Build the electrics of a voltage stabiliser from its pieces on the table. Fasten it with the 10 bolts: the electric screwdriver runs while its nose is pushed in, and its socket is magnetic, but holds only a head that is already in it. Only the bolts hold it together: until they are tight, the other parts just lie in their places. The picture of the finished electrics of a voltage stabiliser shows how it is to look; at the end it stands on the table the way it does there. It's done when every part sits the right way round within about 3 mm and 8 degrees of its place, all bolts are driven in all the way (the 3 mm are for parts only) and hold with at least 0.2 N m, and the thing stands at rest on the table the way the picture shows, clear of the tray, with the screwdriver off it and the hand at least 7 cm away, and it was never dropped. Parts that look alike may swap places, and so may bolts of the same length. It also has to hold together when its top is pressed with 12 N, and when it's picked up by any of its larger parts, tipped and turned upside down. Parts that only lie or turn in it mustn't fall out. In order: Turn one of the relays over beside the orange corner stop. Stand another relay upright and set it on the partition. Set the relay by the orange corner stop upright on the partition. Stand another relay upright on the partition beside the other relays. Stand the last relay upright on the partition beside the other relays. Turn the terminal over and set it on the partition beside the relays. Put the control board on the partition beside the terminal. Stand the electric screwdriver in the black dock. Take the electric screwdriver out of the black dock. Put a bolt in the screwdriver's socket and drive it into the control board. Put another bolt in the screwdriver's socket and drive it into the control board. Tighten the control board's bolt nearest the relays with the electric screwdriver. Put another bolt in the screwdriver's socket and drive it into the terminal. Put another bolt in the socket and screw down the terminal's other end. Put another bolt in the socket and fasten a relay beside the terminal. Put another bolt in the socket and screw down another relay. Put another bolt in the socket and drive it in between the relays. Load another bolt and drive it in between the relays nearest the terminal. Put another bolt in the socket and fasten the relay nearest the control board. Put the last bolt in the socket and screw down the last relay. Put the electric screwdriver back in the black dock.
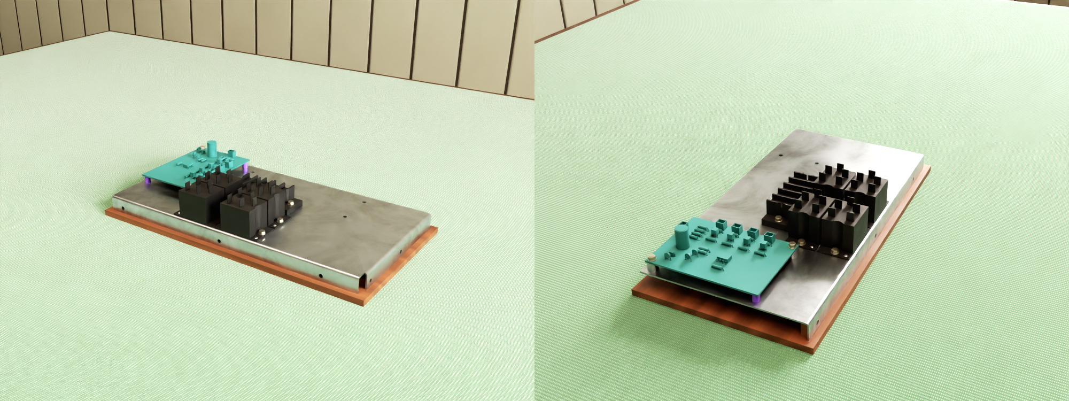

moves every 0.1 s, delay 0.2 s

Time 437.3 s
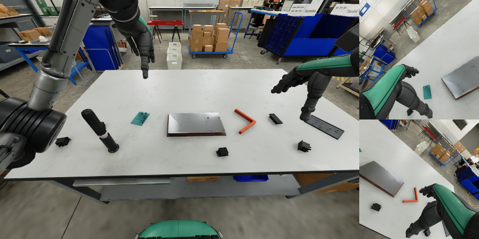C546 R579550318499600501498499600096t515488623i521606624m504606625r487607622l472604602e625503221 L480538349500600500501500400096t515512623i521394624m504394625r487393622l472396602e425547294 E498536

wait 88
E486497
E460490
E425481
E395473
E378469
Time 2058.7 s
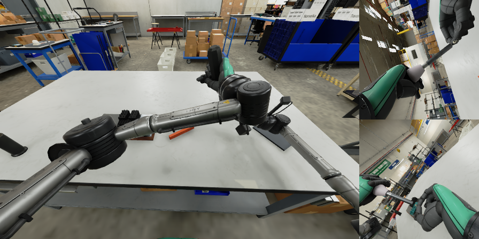C543 R544575343405493471470500596000t518539606i519552608m507544570r490541563l479540557e606580251 L523544349434529569433519428000t515438616i521453618m503472613r491464572l477464570e457555294 E502529

Rt502513493i503487491m500500497r500500497
Rm500500497l501501498
Rt502514492i503487490m500500497r500500497l501501498
Rm500500497l500501498
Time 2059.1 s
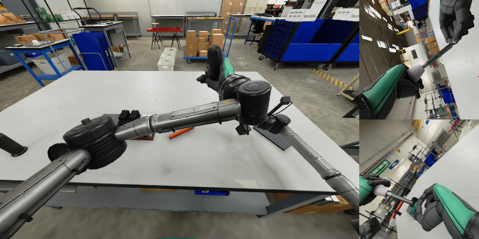C543 R544575343405493471470500596000t518539606i519551608m506544568r490541560l478541555e606580251 L523544349434529569433519428000t515438616i521453618m503472613r491464572l477464570e457555294 E502529

Rm500500497r500501497l500500498 Lt512487491
Rm500501498l500500498
Rm500501498
Rr499501499l500501499
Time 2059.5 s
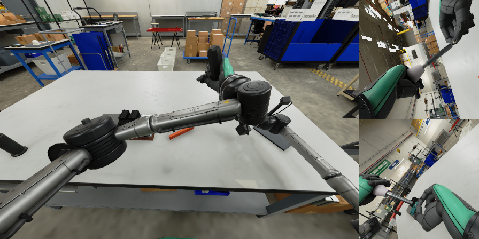C543 R544575343405493471470500596000t518540606i519551608m506544564r490542557l479541552e606580251 L523544349434529569433519428000t515438616i521453618m503472613r491464572l477464570e457555294 E502529

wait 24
L501501499
L502503499
L502503499
Rt502513493 L501502499
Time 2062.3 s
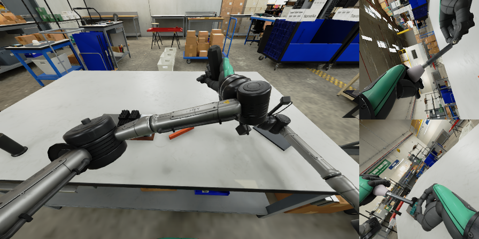C543 R544575343405493471470500596000t518540606i519551608m506545563r490543556l478542551e606580251 L523544349434529569433519428000t515438616i521453618m503472613r491464572l477464570e457555294 E502529

L501501499
hold
hold
Ri503486489 L501499500
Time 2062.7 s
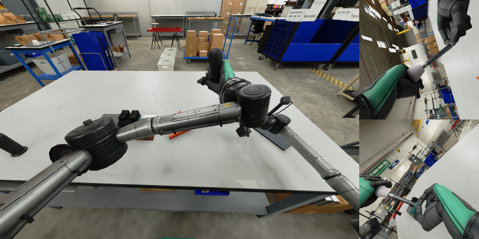C543 R544575343405493471470500596000t518540606i519551608m506545563r490543556l478542551e606580251 L524546349434529569433519428000t515438616i521453618m503472613r491464572l477464570e458555294 E502529

hold
L501499500
L502498500499500502500
L504497501499500504500e504491502
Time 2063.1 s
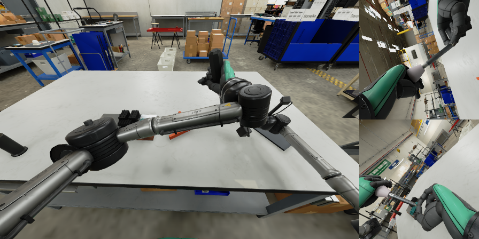C543 R544575343405493471471500596000t518540606i519551608m506545563r490543556l478542551e606580251 L524546349434529569433519428000t515438616i521453618m503472613r491464572l477464570e458555294 E502529

L505496501499499504500
L505496501498499504500
L505496501498500505500e505490502
L504496501499500505500
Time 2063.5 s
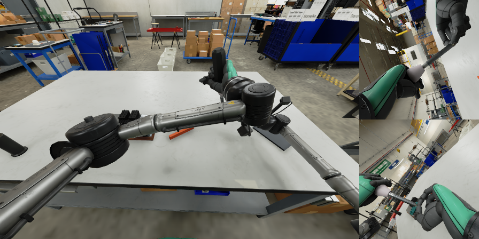C543 R544575343405493471471500596000t518540606i519552608m506545563r490543556l478542551e606580251 L525546349433527569432515428000t515438616i521453618m503472613r491464572l477464570e460553294 E502529

L504496501499500504500e505489502
L505496501498500504500
L505496501498500505500
L505497501499500505500e506490500
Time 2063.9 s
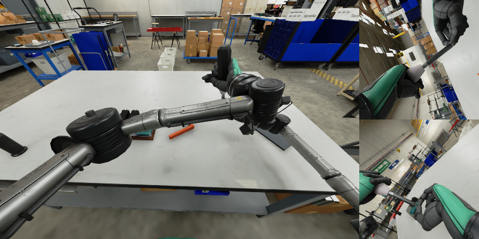C543 R544575343405492471470500596000t518540606i519551608m506545563r490543556l478542551e606580251 L528544350430523568432508427000t515438616i521453618m503472613r491464572l477464570e462549295 E502529

L505497501499500505500
L505497501498500505500
L505497501498500504500e506491500
L504497501499500504500
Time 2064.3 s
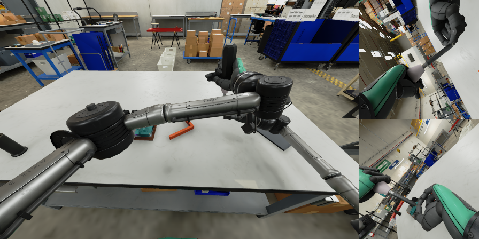C543 R544575343405493471471500596000t518540607i519551608m506545563r490543556l478542551e606580251 L529543351429520568431502427000t515438616i521453618m503472613r491464572l477464570e465545295 E502529

L503498501e502490501
hold
hold
hold
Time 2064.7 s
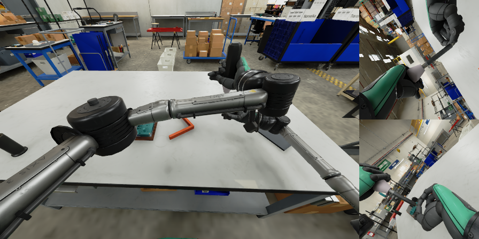C543 R544575343405493471471500596000t518540607i519551608m506545563r490543556l478542551e606580251 L532542351428516567431496427000t515438616i521453618m503472613r491464572l477464570e467542295 E502529

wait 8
Lm500502499
hold
L499498499
hold
L501499501501503500500
L502499503501510500500
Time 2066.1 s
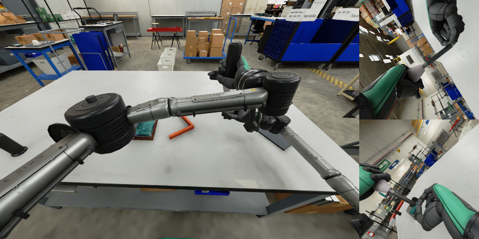C543 R544575343405493471470500596000t518540607i519551608m506545563r490543556l478542551e606580251 L532542351428517567431496427000t515438616i521453618m504472613r491464572l477464570e467541295 E502529

L503499504502515500500
L503498504502517500500m499502498
L504498504502517500500
L504498504502517500500
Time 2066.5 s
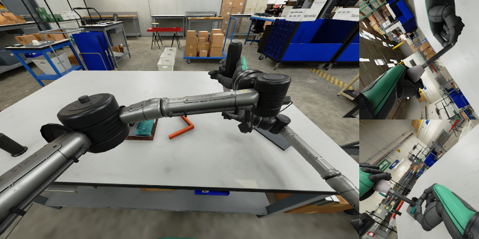C543 R544575343405492471470500596000t518540607i519551608m506545563r490543556l478542551e606580251 L532542352435516574425496434000t515438616i521453618m504472613r491464572l477464570e461542296 E502529

L504498503502517500500
L504498503502517500500
L505498503502517500500
L505499503502517500500
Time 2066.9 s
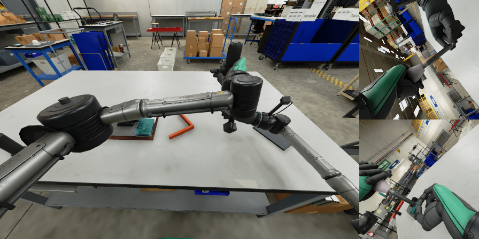C543 R544575343405493471471500596000t518540607i519551608m506545563r490543556l478542551e606580251 L535542355455513588411497455000t515438616i521453618m503472613r491464572l477464570e451543297 E502529

L505498503502518500500
L505498502501518500500
L505497502502517500500
L506498501502517500500
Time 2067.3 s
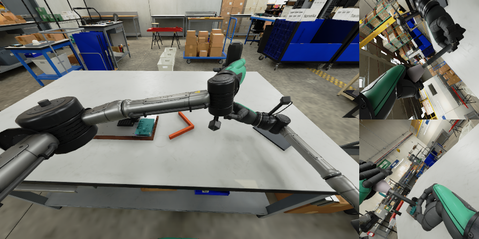C543 R544575343405493471471500596000t518540607i519551608m506545563r490543556l478542551e606580251 L538541356478510597403498478000t515438616i521453618m503472613r491464572l477464570e441544297 E502529

L506498501502518500500
L506498501502518500500
L506497500502517500500
L506497500502517500500
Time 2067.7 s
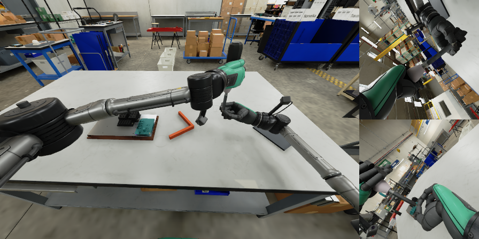C543 R544575343405493471470500596000t518540607i519551608m506545563r490543556l478542551e606580251 L542541357506508600400497506000t515438616i521453618m503472613r491464572l477464570e433544296 E502529

L506497500501517500500
L506498499501518500500
L504497499501514500500
hold
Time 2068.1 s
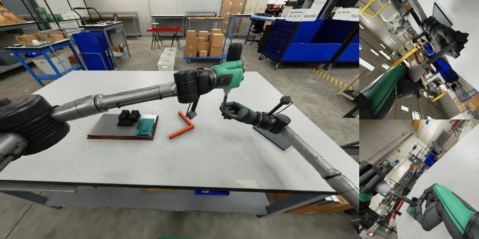C543 R544575343405493471471500596000t518540607i519551608m506545563r490543556l478542551e606580251 L546541356530505595405496530000t515438616i521453618m503472613r491464572l477464570e428541295 E502529

L500497500500502500500
L500498500
hold
Le503524499
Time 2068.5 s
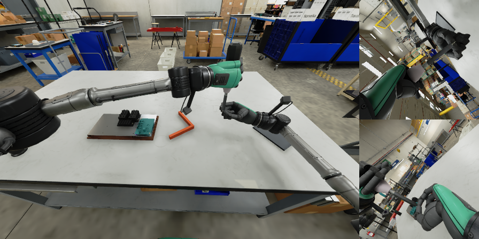C543 R544575343405493471470500596000t518540607i520551608m506545563r490543556l478542551e606580251 L547541356542504591409496542000t515438616i521453618m503472613r491464572l477464570e426537295 E502529

hold
hold
hold
hold
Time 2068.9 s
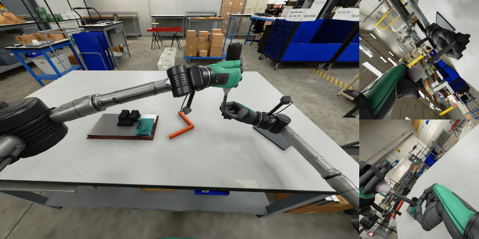C543 R544575343405493471470500596000t518540607i520551608m506545563r490543556l478542551e607580251 L547541356542504591409496542000t515438616i521453618m503472613r491464572l477464570e427543295 E502529

Lt511487492
hold
hold
hold
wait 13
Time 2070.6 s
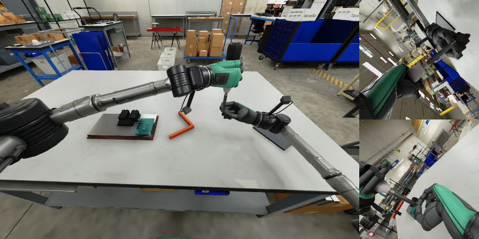C543 R544575343405493471470500596000t518540607i520551608m506545563r490543556l478542551e607580251 L547540356542504591409496542000t515438617i521453618m503472613r491464572l477464570e427543294 E502529

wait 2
R500500499t501509495i502489492
Rt500503498i500496497
Rt500499500i500501500
hold
Rt500498500i500502500
Rt500497500i500503500 Lt512487491
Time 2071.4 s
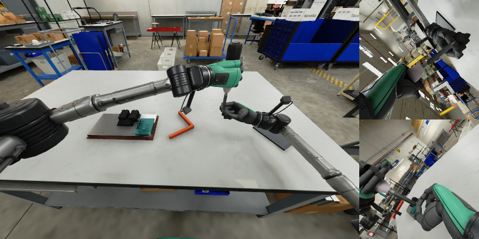C543 R544575343405493471470500596000t518539607i519552608m506545563r490543556l478542551e607580251 L547540356542504591409496542000t515438617i521453618m503472613r491464572l477464570e427543294 E502529

Rt500494500i499508500m500500502r500499501l500499501
Rt500497500i499508500m500499506r500499504l500500503
Rt499498500i499504500m500498507l500499504
Rm500499507r500499507l501498506
